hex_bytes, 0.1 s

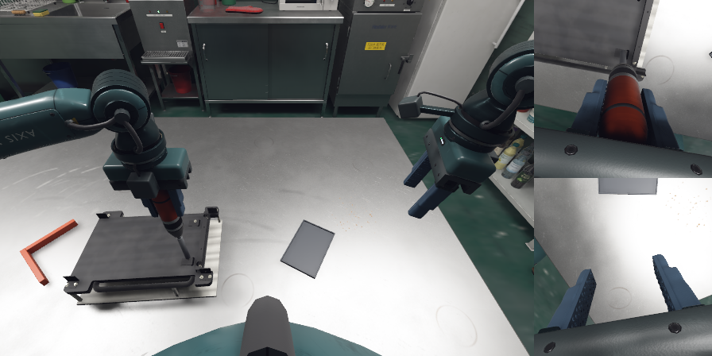R 249 319 290, -16 99 5, 27 0 96, 60. L -179 360 293, 0 100 0, 100 0 3, 34. Base. Head 0 44. Camera 1372, 0 69 72, 100 0 0

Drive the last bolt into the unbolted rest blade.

800800800800800800735800800800800800800C7D800800800800800
